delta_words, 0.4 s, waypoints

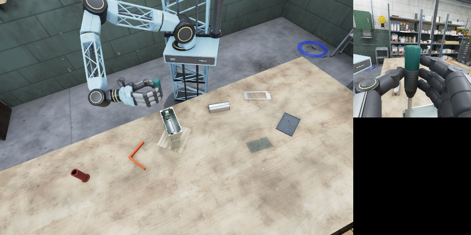R -158 594 578, 99 -1 10, 10 0 -99, 25, tips 0 -26 176, 30 22 178, 0 22 178, -30 22 178. Base. Camera 970, -8 82 56, 100 10 0

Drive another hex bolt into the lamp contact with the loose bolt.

R left 1 down 8 away 2 close 15t500524491i500486496m500486496r500486495 B500500500
